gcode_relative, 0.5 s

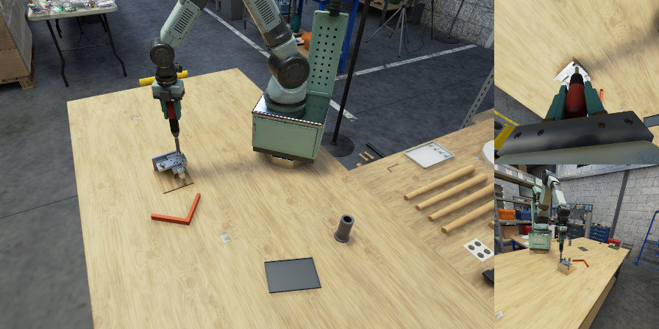R 224 -376 246, 0 0 -100, -26 97 0, 31. Camera 1030 166 841, -71 -24 -66, -32 95 1

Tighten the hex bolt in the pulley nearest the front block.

G91 G1 X0.5 Y-0.5 Z8.7 A-0.4 B-0.1 C1.6 S0.0
